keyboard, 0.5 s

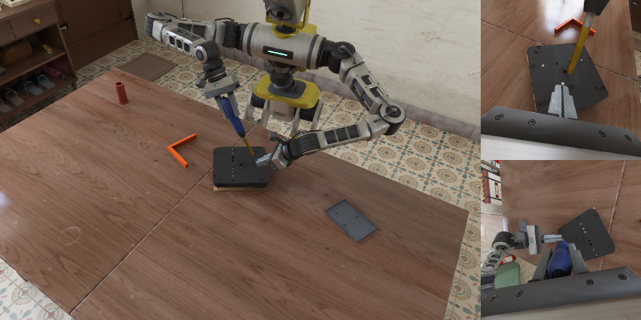R -22 723 950, 35 84 -41, -87 46 19, 30. L 81 895 901, -67 68 29, 39 0 92, 2. Base. Camera 1748, 1 70 71, 100 -1 0

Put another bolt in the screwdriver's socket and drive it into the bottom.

R> d3 f5 s5 k1 l1 x30 L> d1 r6 x2
